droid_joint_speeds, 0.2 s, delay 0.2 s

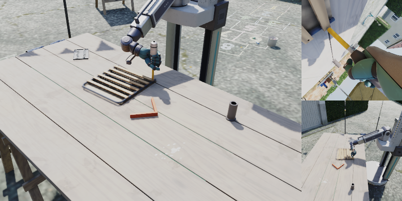R joints -9 65 79 76 -86 148, 540 299 133, 42 90 -12, -89 39 -24, 0, tips 36 65 102, 19 31 74, 5 29 74, -8 25 73, -21 28 73. Torso joints 691. Base. Camera 1573 1208 853, -61 -56 -56, -69 73 1

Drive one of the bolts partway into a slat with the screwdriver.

[0.00, 0.00, 0.002, 0.00, 0.00, 0.00, 1.00, 0.000, 0.000, 0.000, 0.000, 0.000, 0.000, 0.000, 0.000, 0.000, 0.000, 0.000, 0.000, 0.000, 0.000, 0.000, 0.000, 0.000, 0.000, 0.00]
